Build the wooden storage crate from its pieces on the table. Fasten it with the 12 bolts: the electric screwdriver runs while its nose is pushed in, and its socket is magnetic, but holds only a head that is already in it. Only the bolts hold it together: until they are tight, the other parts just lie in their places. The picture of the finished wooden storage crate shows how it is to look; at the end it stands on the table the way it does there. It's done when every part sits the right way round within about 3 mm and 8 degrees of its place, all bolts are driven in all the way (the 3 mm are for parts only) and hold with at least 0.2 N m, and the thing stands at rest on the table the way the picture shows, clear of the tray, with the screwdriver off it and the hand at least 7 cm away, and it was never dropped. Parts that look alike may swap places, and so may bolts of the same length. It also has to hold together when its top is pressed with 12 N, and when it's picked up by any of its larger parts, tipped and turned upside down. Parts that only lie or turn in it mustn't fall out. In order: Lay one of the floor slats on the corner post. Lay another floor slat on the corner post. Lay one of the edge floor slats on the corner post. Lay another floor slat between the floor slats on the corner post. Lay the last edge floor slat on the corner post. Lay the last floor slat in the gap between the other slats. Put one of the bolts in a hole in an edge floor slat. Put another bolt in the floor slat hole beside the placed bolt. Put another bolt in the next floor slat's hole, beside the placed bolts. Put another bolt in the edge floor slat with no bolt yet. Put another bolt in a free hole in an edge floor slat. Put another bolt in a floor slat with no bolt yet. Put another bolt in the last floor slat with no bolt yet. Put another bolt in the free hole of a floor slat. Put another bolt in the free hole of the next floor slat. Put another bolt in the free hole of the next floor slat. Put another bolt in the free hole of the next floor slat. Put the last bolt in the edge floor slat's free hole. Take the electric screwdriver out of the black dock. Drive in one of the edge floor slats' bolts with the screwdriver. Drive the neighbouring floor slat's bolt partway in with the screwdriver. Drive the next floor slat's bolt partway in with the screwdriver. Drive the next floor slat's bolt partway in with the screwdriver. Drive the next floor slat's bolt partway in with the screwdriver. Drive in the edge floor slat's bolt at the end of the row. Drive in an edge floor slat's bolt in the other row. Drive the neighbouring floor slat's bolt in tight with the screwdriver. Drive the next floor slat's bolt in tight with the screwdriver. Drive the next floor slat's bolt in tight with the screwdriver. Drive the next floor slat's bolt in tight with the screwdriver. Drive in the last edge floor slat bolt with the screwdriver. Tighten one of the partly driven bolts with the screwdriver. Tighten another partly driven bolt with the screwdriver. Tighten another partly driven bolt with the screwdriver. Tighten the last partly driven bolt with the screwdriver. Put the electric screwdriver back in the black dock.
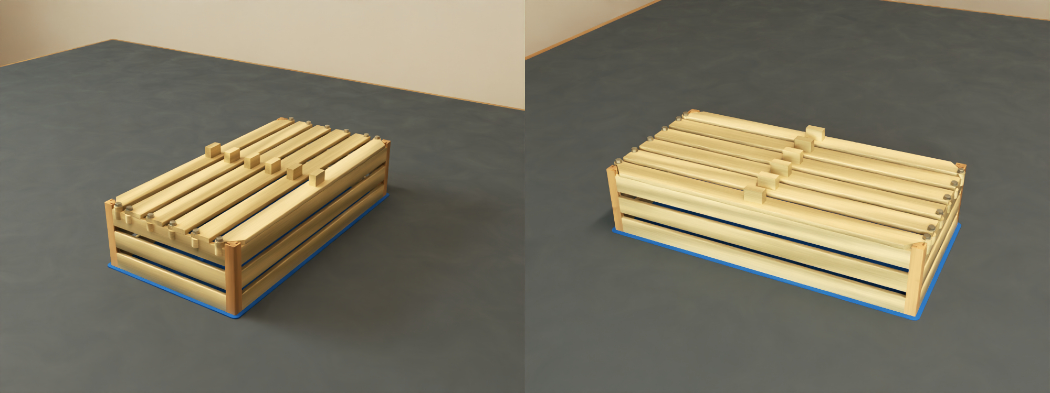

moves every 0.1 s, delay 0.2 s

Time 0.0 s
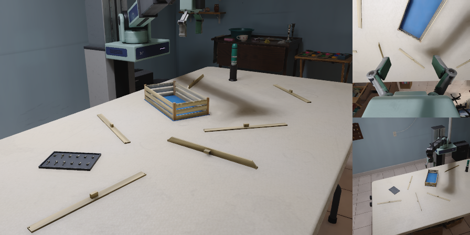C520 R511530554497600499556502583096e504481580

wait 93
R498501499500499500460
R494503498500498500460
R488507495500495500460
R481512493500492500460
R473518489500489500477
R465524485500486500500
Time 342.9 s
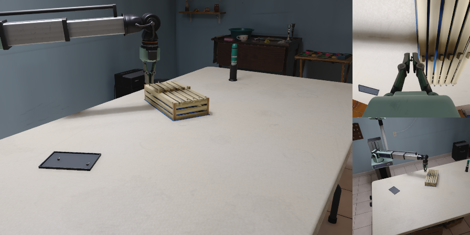C520 R470577587494600498592506539006e451523586

R517498556487493494500
R514500552488493494500
R511503547490494495500
R509506542491494495500
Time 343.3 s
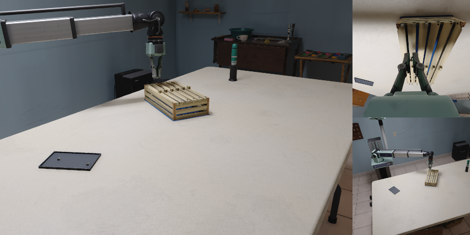C520 R476576607501598482589507546006e454523611

R507509536493495496500
R505512529494496496500
R504513520495497497500
R502513512
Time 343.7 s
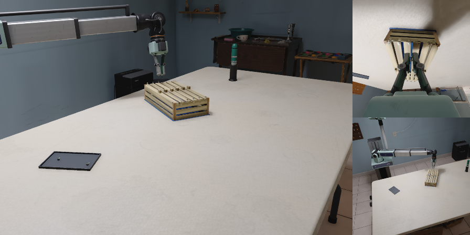C520 R479578622508596472586508551006e454527628

R502510505498499499500
R501507501
R500505500
R500504500
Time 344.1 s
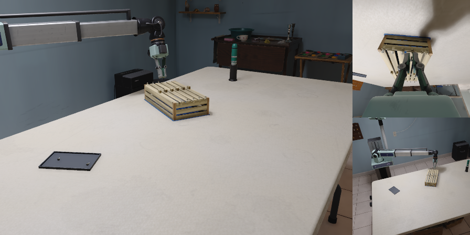C520 R480582626510594469585508552006e454531632

R500504500
hold
hold
R500501500
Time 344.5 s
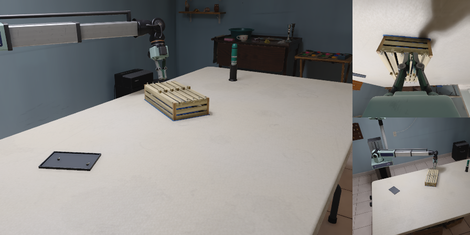C520 R480583626510594469585508552006e454532632

hold
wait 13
R500502500
R500504500
R500506500
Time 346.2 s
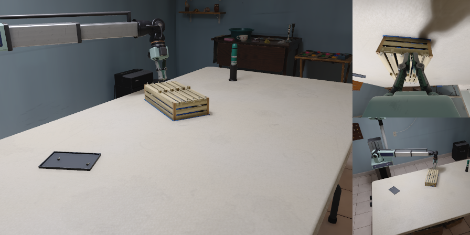C520 R480584626510594469585508552006e454532632

hold
R500503501
R500502501
R500502500
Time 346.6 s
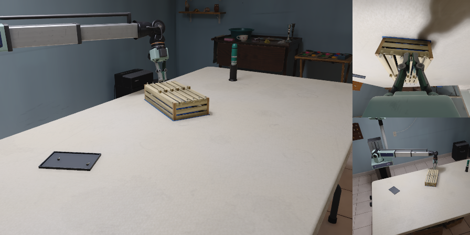C520 R480585626510594469585508552006e454534632

R500502500
hold
hold
hold
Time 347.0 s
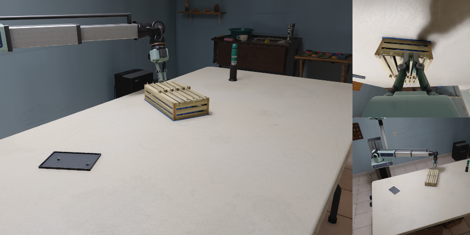C520 R480586626510594469585508552006e454534632

hold
hold
hold
hold
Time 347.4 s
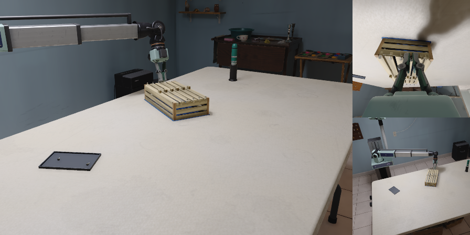C520 R480586626510594469585508552006e454534632

hold
hold
hold
hold
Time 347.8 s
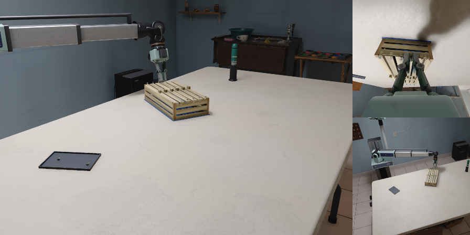C520 R480586626510594469585508552006e454534632

hold
hold
hold
hold
